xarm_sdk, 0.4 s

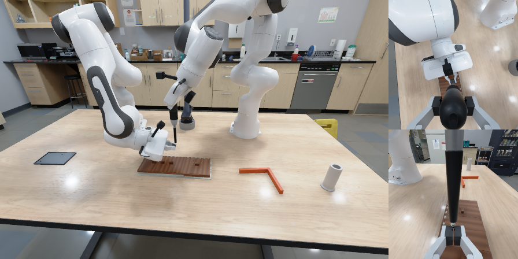R 390 -12 100, -9 97 -23, 100 9 0, 2. L 390 3 297, -11 -52 -85, -98 20 1, 33. Camera 1050 144 532, -88 -8 -46, -9 100 -1
right.set_servo_cartesian([390.0, -11.9, 100.4, 179.6, -76.8, 95.6])
right.set_gripper_position(18)
left.set_servo_cartesian([390.3, 2.9, 297.4, 179.7, -32.0, -101.1])
left.set_gripper_position(350)

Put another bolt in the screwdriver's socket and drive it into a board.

right.set_gripper_position(0)
left.set_servo_cartesian([390.1, 2.3, 290.1, 179.7, -31.9, -101.2])
left.set_gripper_position(15)
